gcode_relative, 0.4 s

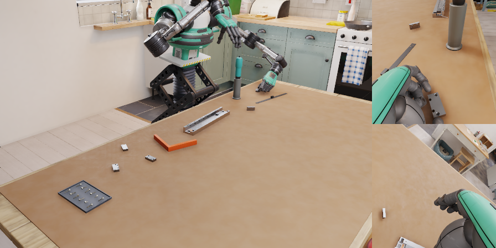R 446 -221 337, 0 0 -100, 100 0 0, 96, tips 15 -12 123, 21 106 124, 4 106 125, -13 107 122, -28 104 102. L 412 153 4, -48 -26 -84, -47 88 0, 29, tips 16 -16 107, 16 -77 107, 6 -43 75, -10 -40 66, -21 -39 60. Base. Camera 1394 -1600 658, -60 69 -41, 75 66 1

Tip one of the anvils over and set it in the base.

T2 G91 G1 X0.4 Y-0.2 Z-6.6 A0.0 B0.0 C0.0 S28.7
